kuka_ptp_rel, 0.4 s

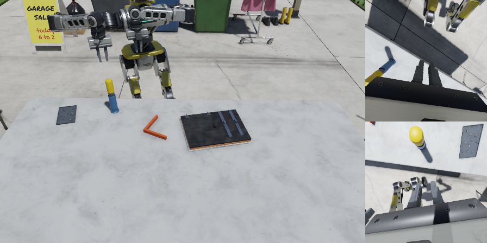R joints 131 72 -109 116 -71 103 46, 350 -320 263, 0 -1 -100, -4 -100 1, 24. L joints 106 -7 -80 89 -75 98 97, 307 -117 257, 1 0 -100, 4 100 0, 13. Torso joints 342. Base. Camera 1717 -434 978, -69 29 -66, 38 92 0

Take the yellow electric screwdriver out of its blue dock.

R: PTP_REL {A1 0.79, A2 2.95, A3 0.46, A4 1.33, A5 -0.16, A6 1.71, A7 0.64}
L: PTP_REL {A1 0.24, A2 -1.57, A3 0.16, A4 -1.17, A5 -0.06, A6 0.01, A7 -1.24}
L: GRIP(12.8)
SET_base({forward 104.6, left -11.8, turn_left -12.85})
